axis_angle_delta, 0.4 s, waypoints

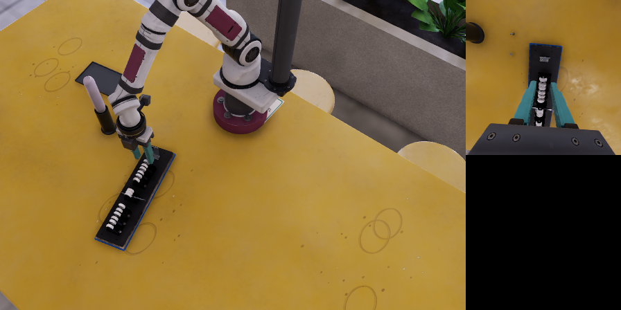R 337 -74 849, -1 1 -100, -29 96 1, 30. Camera 673 495 1875, -41 -32 -85, -62 79 0

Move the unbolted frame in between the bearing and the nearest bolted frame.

position: 0.1 0.0 -2.8; rotation: 0.90 0.43 0.00 4.4
